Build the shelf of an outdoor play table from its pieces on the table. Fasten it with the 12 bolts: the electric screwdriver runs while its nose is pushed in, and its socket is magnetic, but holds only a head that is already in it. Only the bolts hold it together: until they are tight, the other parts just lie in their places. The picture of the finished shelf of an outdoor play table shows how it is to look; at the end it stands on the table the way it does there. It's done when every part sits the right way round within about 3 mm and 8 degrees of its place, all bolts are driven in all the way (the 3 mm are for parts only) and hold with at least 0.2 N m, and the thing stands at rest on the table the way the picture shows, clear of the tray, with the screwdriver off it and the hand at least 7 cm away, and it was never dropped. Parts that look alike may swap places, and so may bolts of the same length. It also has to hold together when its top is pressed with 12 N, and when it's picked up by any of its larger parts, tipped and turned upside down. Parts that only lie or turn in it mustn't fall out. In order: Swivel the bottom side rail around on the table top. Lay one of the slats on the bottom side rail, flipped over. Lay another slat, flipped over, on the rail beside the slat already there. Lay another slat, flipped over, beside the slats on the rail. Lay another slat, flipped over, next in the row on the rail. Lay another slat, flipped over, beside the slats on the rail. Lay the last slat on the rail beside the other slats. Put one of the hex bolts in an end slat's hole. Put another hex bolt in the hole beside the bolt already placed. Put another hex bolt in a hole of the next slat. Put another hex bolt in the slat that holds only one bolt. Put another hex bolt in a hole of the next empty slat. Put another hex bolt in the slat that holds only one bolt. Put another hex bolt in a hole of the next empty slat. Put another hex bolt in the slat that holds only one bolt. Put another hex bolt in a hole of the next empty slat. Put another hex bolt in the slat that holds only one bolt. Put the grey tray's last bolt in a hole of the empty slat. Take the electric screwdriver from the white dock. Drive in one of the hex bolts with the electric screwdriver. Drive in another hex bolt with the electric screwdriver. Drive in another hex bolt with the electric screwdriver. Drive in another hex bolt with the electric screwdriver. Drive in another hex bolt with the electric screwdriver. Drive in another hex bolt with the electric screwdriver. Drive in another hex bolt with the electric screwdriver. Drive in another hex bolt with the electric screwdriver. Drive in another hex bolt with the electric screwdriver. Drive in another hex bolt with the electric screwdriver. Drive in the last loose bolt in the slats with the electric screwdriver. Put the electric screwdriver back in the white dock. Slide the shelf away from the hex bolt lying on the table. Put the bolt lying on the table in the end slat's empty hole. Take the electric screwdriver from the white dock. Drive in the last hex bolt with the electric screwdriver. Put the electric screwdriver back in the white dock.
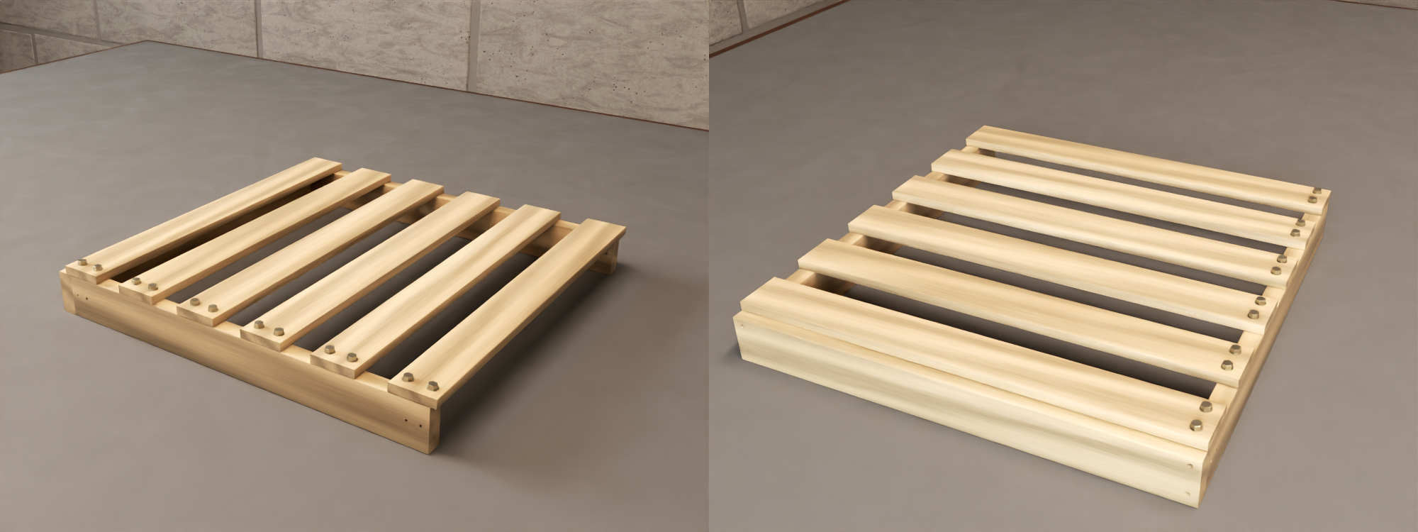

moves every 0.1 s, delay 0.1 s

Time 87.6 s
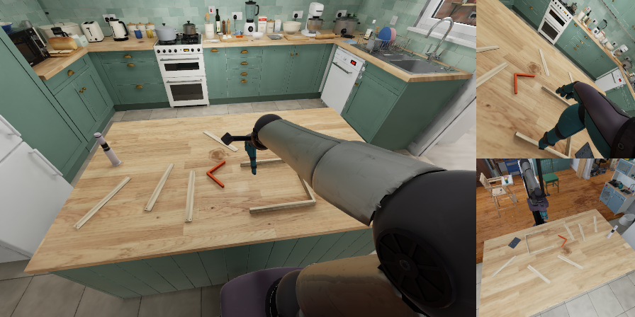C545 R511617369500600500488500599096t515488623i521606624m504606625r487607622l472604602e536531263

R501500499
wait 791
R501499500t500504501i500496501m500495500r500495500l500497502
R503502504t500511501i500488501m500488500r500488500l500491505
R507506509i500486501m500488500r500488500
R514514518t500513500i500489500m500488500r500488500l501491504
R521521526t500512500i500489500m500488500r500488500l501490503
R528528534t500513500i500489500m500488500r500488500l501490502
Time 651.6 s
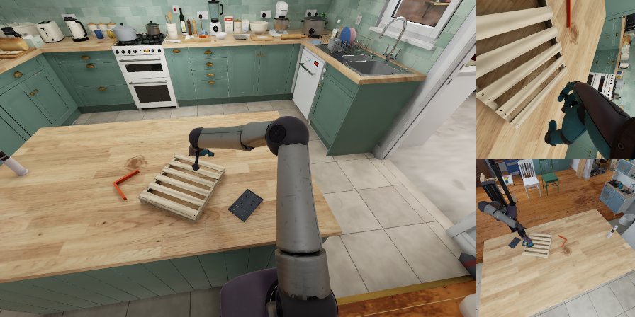C545 R465656415541579546411524539027t516517606i516576607m506543574r490540566l479539559e529563334

R562501501503515520500e519470474
R562503491499514520500
R561503482495513520500
R559505474492513519500e515477474
R556505469489512519500e512479475
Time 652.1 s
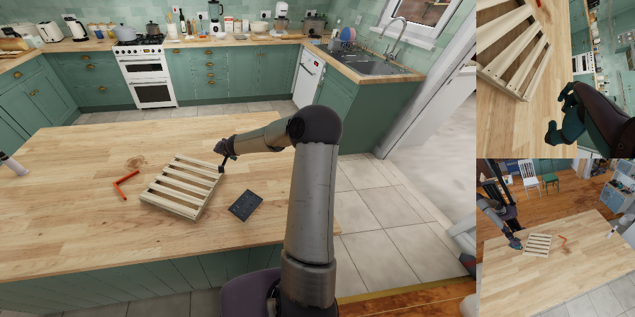C545 R489657412526588540417500556027t516517606i516576607m506543574r490540566l479539559e535553324

R550505464488512518500e508481476
R545505460486512516500
R540504459486512515500
R534503462486511513500
R527502466488509511500
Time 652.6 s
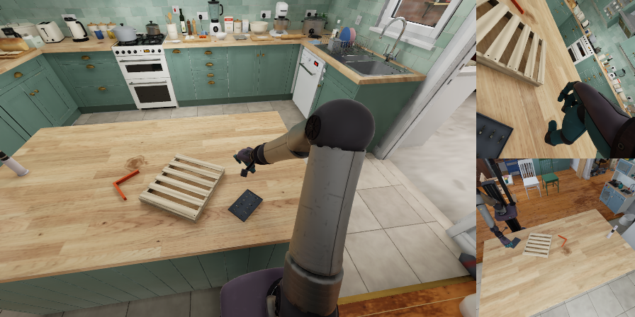C545 R512661392507598519430491571027t516517606i516576607m506543574r490540566l479539559e544546310

R521501471490508509500
R515500477492506507500
R510500484494504505500
hold
hold
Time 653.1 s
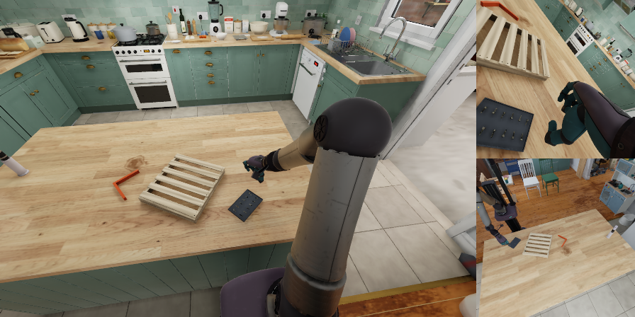C545 R519662380496600506438493578027t516517606i516576607m506543574r490540566l479539559e545543304

R501499499
hold
hold
hold
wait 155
R500500499t501511500i501489500
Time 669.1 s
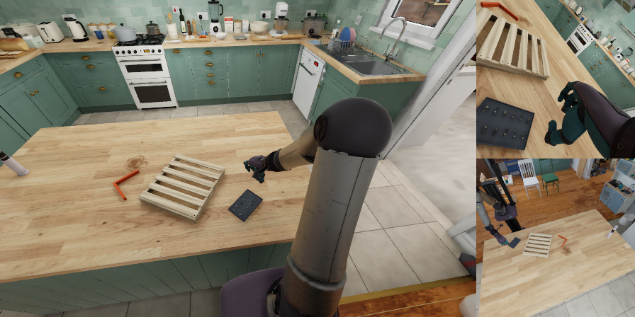C545 R520662380496600506438493578027t516517606i516576607m506543574r490540566l479539559e544543304

R500501499t500505499i500495499m500500499r500500499
R500506498500501500500t501512497i502488496m500500497r500500497l500500498
R501512498t502518493i503484492
R501523498500502500500t502519493i503483492m500500497r500500497l501500497
R501535498500503500500t502515494i502487495m500500497r500500497
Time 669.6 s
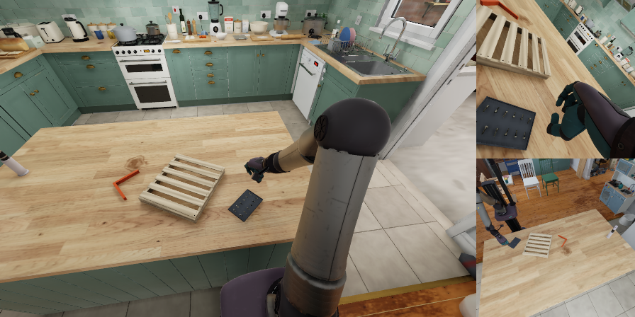C545 R520666380496600506439493579000t518539601i520556600m506543571r490540563l479540557e546545307

R500544496500503500500t502508498i501494500m500500497r500500497l501501498
R501547496500503500500t499487505i498510506m500500502r500501503l500500502
R501542496500503500500t499487505i497512506l500500502
R501535498i498511505
R501524499501502500500m500500502r500500502l500500502
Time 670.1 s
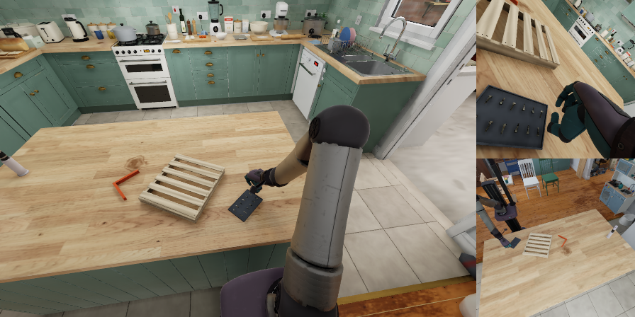C545 R519685379496600505443494582009t517530606i518565607m506543572r490541565l479540558e548555320

R500515499m500500503
R501507499
Rl500499501
hold
R500500499
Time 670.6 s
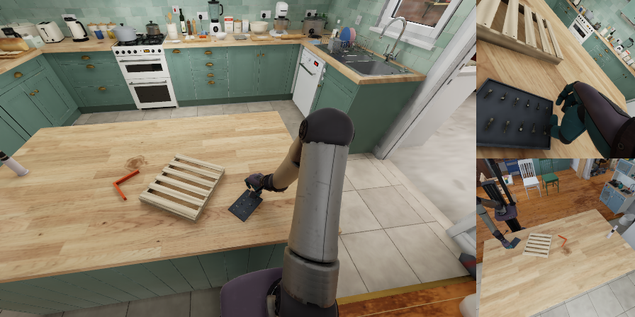C545 R520689379496600506444493582011t517529606i518566608m506543574r490541566l479539560e547558323

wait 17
R500500499
R499501498500499500500
R497503497500498500500
R495506496
R495507496500498500500
R496508496500498500500
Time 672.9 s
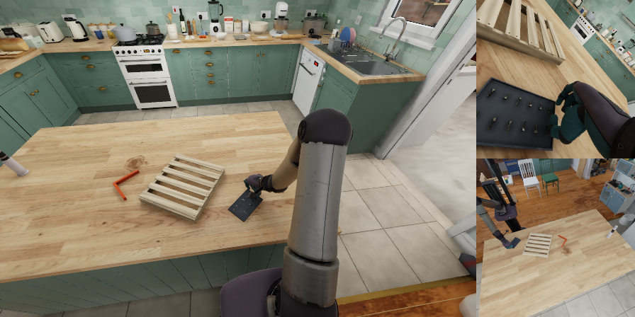C545 R518691378496600506442493581011t517529606i518566608m506543574r490541566l479539560e546559324

R498507498
R499506499
R500503499
R501501499
R501500499
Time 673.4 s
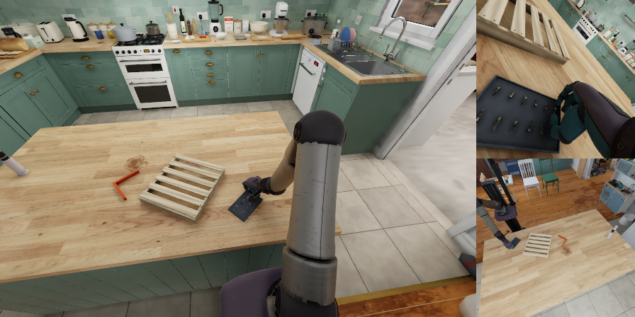C545 R517694377496600506441493580011t517529606i518566608m506543574r490541566l479539560e545561326

hold
hold
hold
hold
hold
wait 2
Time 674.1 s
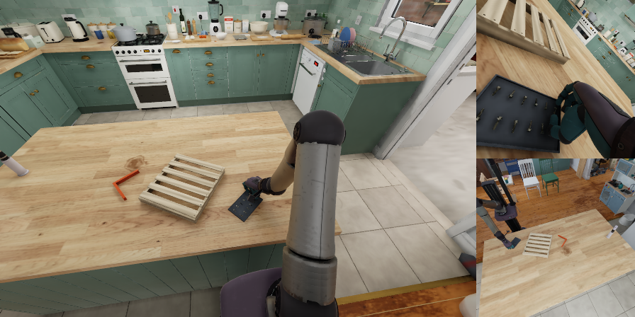C545 R517694377496600506441493580011t517529606i518566608m506543574r490541566l479539560e545561326

hold
hold
hold
hold
hold
hold
hold
R501500499
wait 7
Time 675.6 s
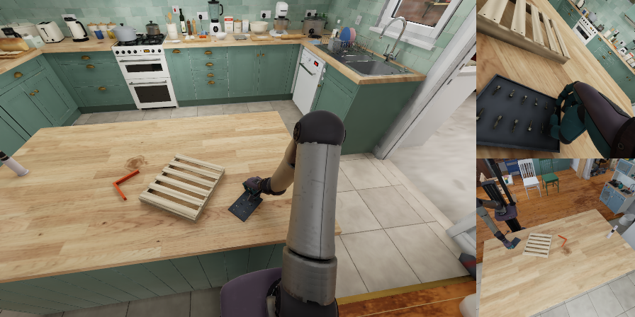C545 R518694377496600506441493580011t517529606i518566608m506543574r490541566l479539560e545561326

Rt500504500i500495500
hold
Rt500504500i500495500
Ri500495500
Rt500502500i500495500
Rt500498500i500499500
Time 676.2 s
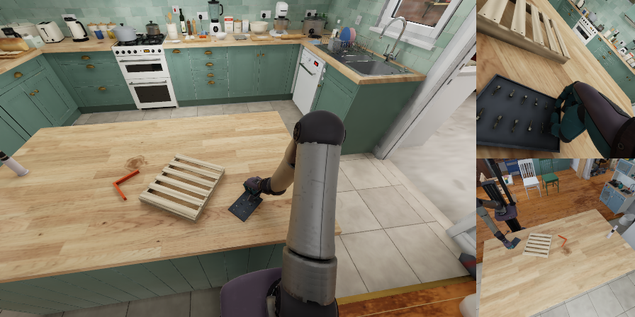C545 R518694377496600506441493580004t517533606i518560608m506543574r490541566l479539560e545561326

Ri500500499m500500499r500500499l500501499
Rm500500498r500500498l500501498
Rt500502499i500498499
Rm500500498
Rr500500499l500500499
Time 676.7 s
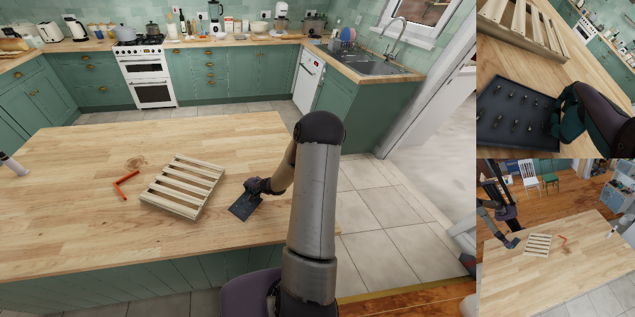C545 R518694377496600506441493580004t517532606i518558607m507543572r490541564l479540558e545561326

hold
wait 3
R500498499
R500495499
R500492499
R501490500
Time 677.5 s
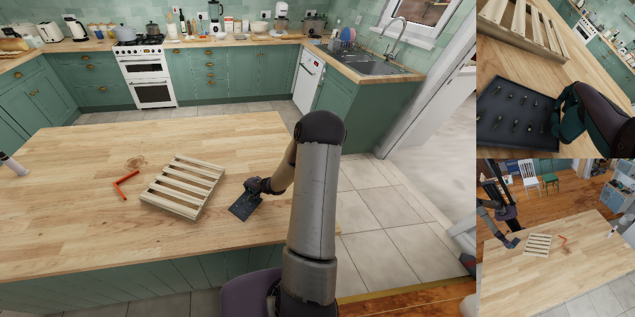C545 R518693377496600506441493580003t517532606i518559608m507543572r490541563l478540557e545561326

R501491500
hold
hold
R500499499
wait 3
R500499500
R500498501
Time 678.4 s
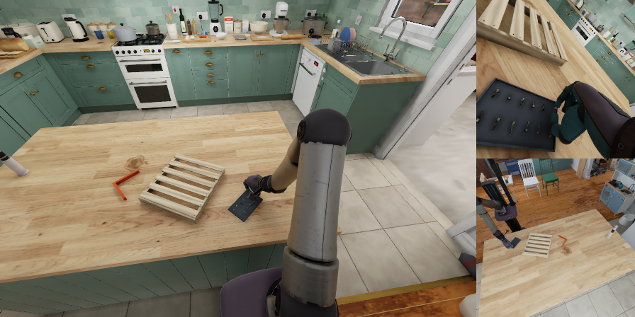C545 R518691377496600506441493580003t517532606i518559608m507543572r490541563l478540557e546559324

R500497505500501500500
R501497512500503499500
R501497521499504499500
R501499532499506499500
R502500538499507499500
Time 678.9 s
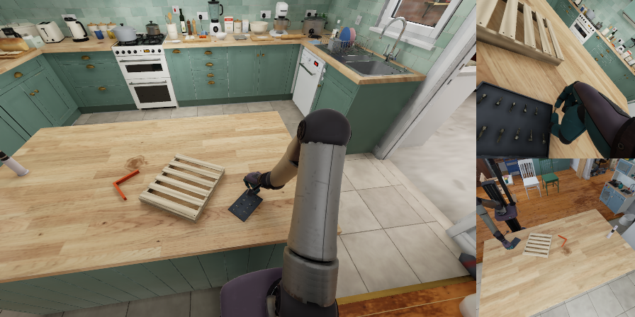C545 R518690384497600505445495583003t517532606i518559608m507543572r490541563l478540557e547560325

R502503539499508499500
R501503535499507500500
R501505528499506500500
R501505520500504500500
R501506513500503499500
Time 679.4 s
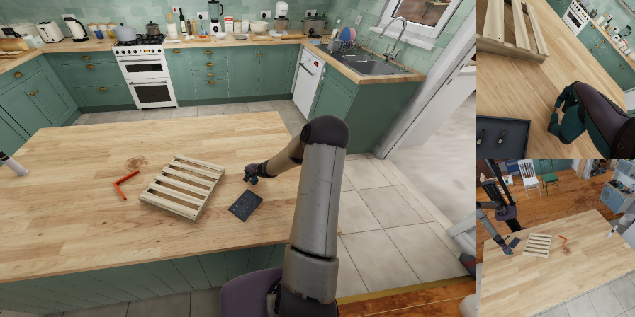C545 R519692398498600503453497588003t517532606i518559608m507543572r490541563l478540557e551566329

R500506507
R500505503
R501504500
hold
R500501499
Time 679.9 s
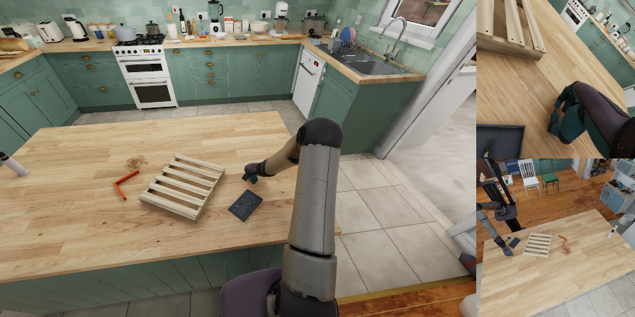C545 R519694401499600503454497589003t517532606i518559608m507543572r490541563l478540557e549569331

hold
Ri500499500
Rt500501500i500499500
Rt500498500i500502500
Rt500496501i500504500
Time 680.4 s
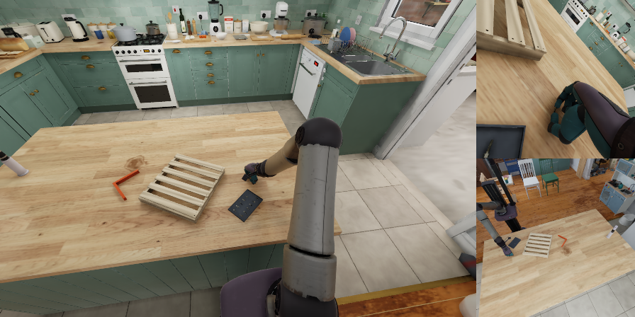C545 R519694401499600503454497589004t517532606i518559608m507543572r490541563l478540557e549569331

Rt500494501i500505499
Rt500498500i499505500m500500501r500500501l500500501
Rm500500502r500500502
Rl500500501
Rl501500501
Rr500500501
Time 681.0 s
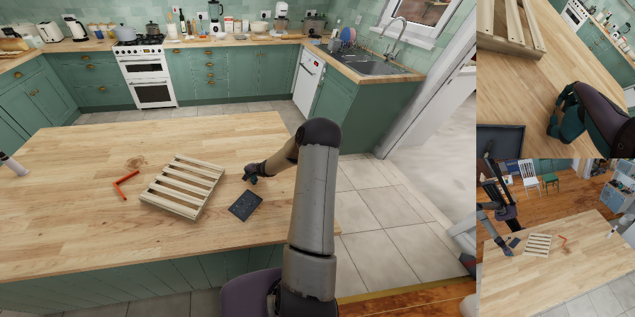C545 R519694401499600503454497589011t517528606i517565608m507543573r490540566l479540559e549569331

Rm500500501
hold
hold
Rl500499501
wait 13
R500499499500501501500
R500499499500502501500
R501497498500506502500
R501496498499512503500
R501494498499519504500t500505500i500495500
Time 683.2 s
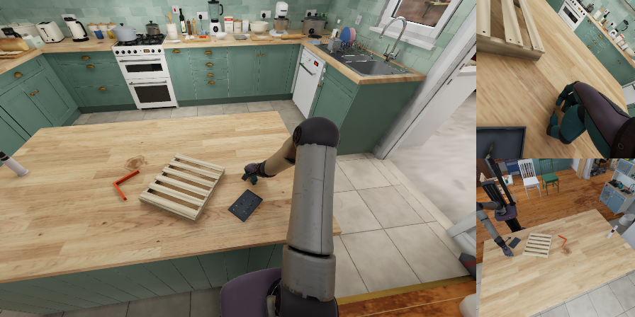C545 R519694400498600503458497591011t517528606i517565608m507543574r490540566l479539560e547568331

R502494498498526506500
R502494498499531507500i500495500
R503496497499533507500i500497500
R502496497500534507500t500501500
R502496497501534507500t500499500
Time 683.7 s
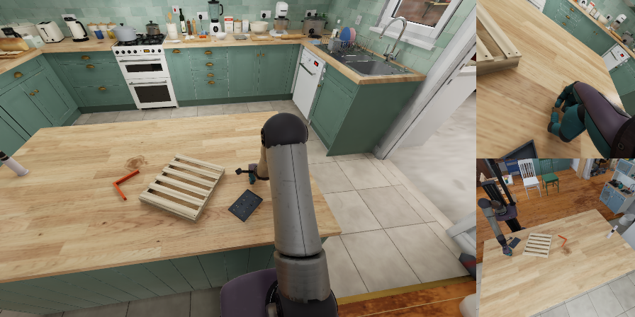C545 R519692400489599503500497600003t517534606i518560608m507543574r490540566l479539560e528564329

R502497496502534507500t501503498i501495498m500501499r500500499l500501499
R502498496503534507500t501508495i502491495m500500497r500500497l500500497
R502498495503534507500t500499500i500501500m500500499r499500500l500500499
R502499495504534507500t500498502m500500501r500500501l500500501
R502500495504534506500r500500502
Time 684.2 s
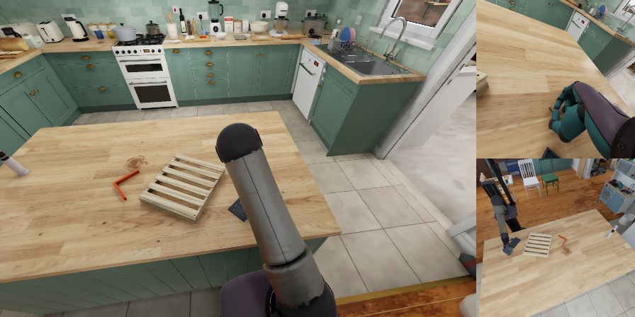C545 R516689402481597516555497583000t518535605i519557607m507543573r490540565l479539559e494566325

R501501495505534506500
R500500496506532505500
R500501496506529504500
R499502497505524503500
R500503497503517502500
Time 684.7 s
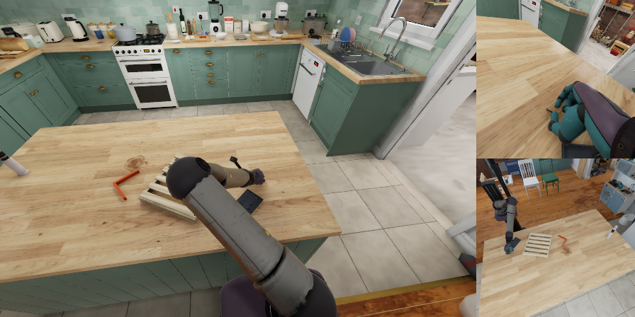C545 R516689401485593532587497549002t518535606i518559608m507544574r490540566l479539560e467583314

R500502499502510501500
hold
R501500499
hold
hold
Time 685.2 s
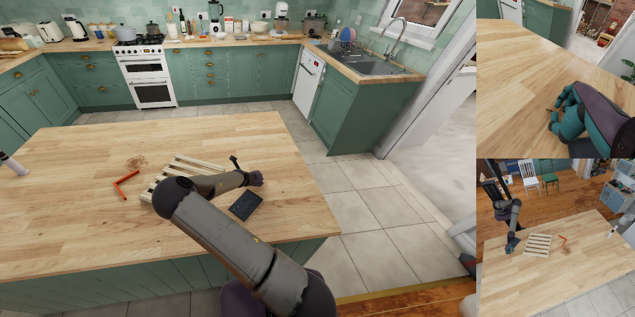C545 R516690401487593535591497541002t518535606i518559608m507544574r490540566l479539560e462589310

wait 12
R501500500
R500500502
R499501504
R497501508
R497502509500499500500
R497503508
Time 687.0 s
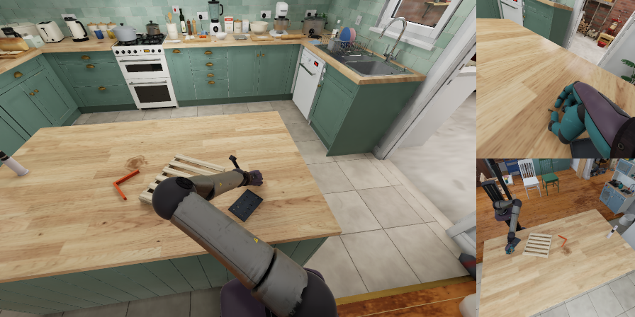C545 R515691403487593535591497541002t518535606i518559608m507544574r490540566l479539560e462591311

R498504506
R499505503
R500504502
R501503500
hold
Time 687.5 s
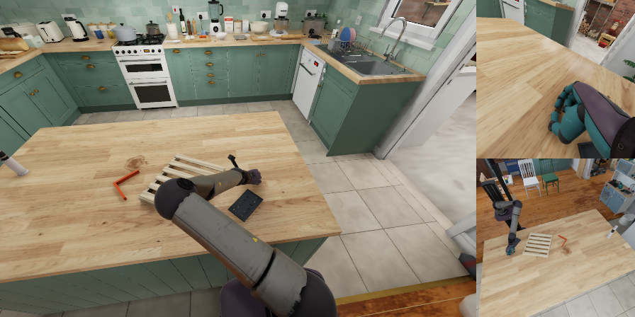C545 R514693405487593535591497542001t518535606i518559608m507544574r490540566l479539560e462593312

hold
Rt499500500
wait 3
Rt499503501i500497501
Rt499504500i500495500
hold
Ri501495499
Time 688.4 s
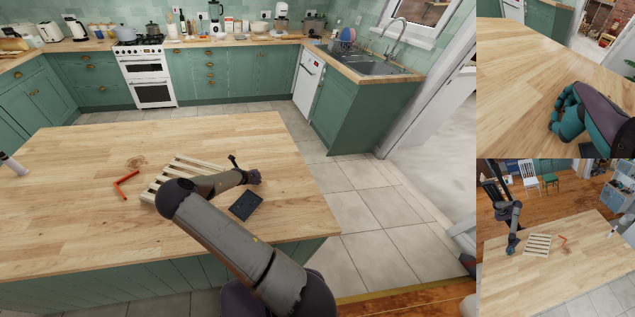C545 R514693405487593535591497542000t518537606i519556608m507543574r490540566l479539560e462593313

Rt500498500i500499499
Ri500499499m500500499r500500498l500500499
Rt500500499i500498499m500500498r500500497l500500498
Rt500501500m500500497
Rr500500498l501501498
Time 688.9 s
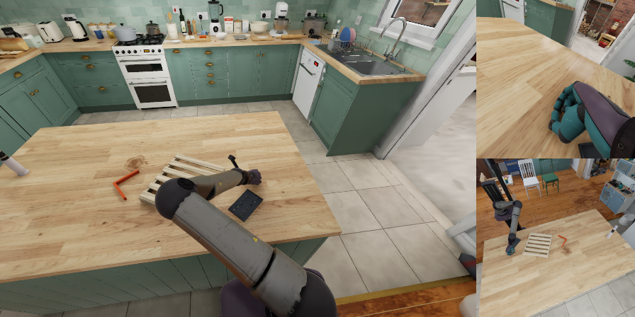C545 R515693405487593535591497542000t518537605i519554607m507544572r490540564l478539558e462593312

Ri500499500
Rm500500499
hold
hold
Rt500501500
Rr500501499l500500499
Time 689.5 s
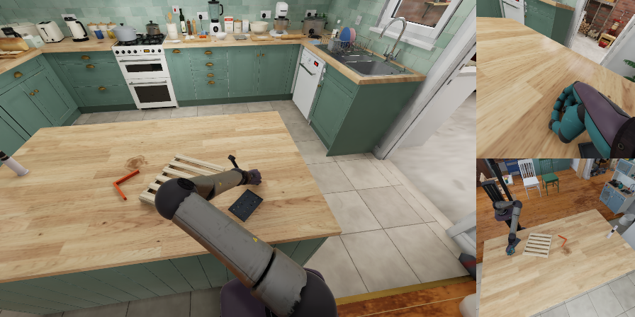C545 R515693405487593535591497542000t518537606i519554608m507544570r490540563l479540557e462593312

R501498500
R500496500m500500499
R501493500
R501490499i501498499
R501490499
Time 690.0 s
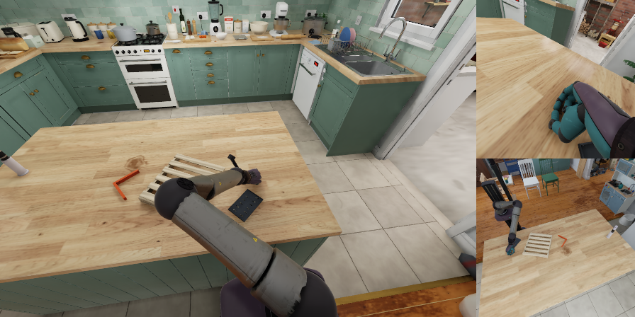C545 R514692405487593535591497542000t518537606i519554608m507544569r490541562l479540556e462592312

R501493499i500498499
hold
hold
hold
hold
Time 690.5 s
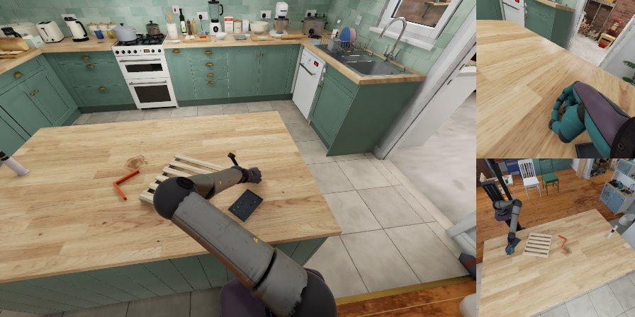C545 R515690405487593535591497542000t518537606i519553608m507544569r490541562l479540556e462591311

Rt500502499
hold
hold
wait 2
R501498500t500501500e502497501
R500497500
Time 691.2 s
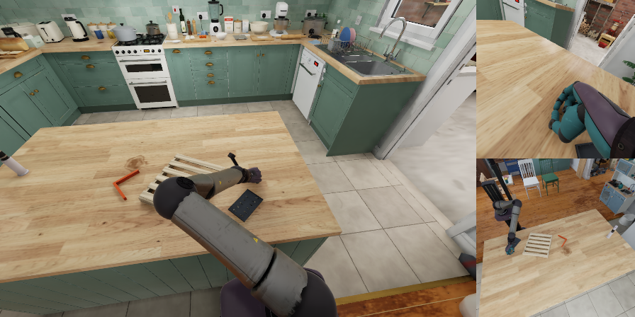C545 R515690405487593535591497542000t518538606i519553608m507544569r490541562l479540556e462591312

R498496501501500500500
R492493503503500502500
R483489505507499503500
R473484509513499506500t500502499
R464481511519499509500
